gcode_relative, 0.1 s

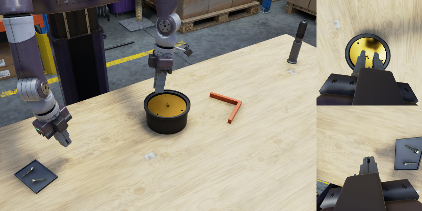R 475 -268 839, -2 19 -98, 38 -91 -19, 5. L 466 82 912, 4 -19 -98, -93 36 -11, 21. Base. Camera 1209 -379 1517, -67 41 -62, 53 85 0

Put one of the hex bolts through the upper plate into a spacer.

T1 G91 G1 X-2.7 Y9.4 Z2.8 A1.1 B1.1 C-3.7 S0.0
T2 G91 G1 X-1.4 Y-1.8 Z2.0 A-1.5 B0.7 C1.7 S21.4
